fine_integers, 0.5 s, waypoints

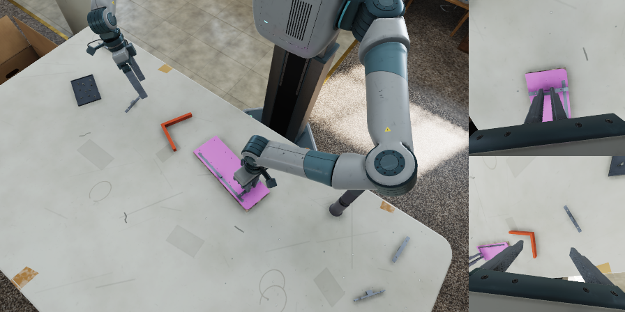R 453 -385 136, 0 39 -92, -57 -76 -31, 122. L 503 165 46, 0 0 -100, 98 -21 0, 17. Base. Camera 888 349 1056, -39 -26 -88, -60 80 3
45348,-38485,13643,-26319,8310,1672,12225,50275,16530,4575,24417,19741,-2,1654,0,0,0

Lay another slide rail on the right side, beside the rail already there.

41401,-51219,11071,-22408,18842,2548,12225,50267,16541,4577,24417,19745,-11,0,1,2,3
